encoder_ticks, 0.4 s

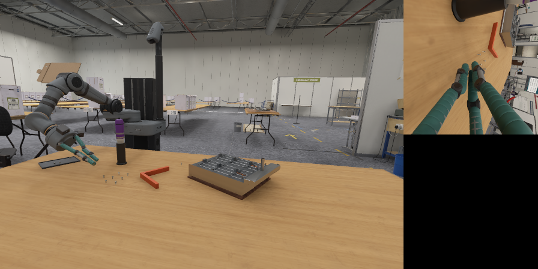R joints 13 -6 56 90 40 80 -111, 622 156 809, -2 84 -55, -59 43 68, 10. Torso joints 632. Base. Camera 1300 749 1086, -96 -18 -19, -19 98 2
2201,1981,2682,3070,2506,2959,787,10,632,0,0,2048

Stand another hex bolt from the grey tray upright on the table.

2179,1991,2740,3065,2575,3013,875,9,632,0,0,2048
